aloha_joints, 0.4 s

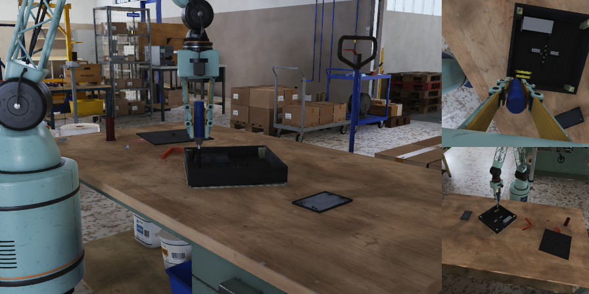R joints 68 14 134 1 31 -84, 222 -455 177, 1 0 -100, 28 -96 1, 31. Torso joints 5. Base. Camera -1076 -732 419, 96 15 -22, 16 -99 0
[1.179, 0.251, 2.337, 0.018, 0.544, -1.475, 0.18, 0.005, 0.000, 0.000, 0.000]

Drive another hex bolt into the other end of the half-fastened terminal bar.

[1.180, 0.252, 2.337, 0.018, 0.543, -1.475, 0.00, 0.005, 0.000, 0.000, 0.000]
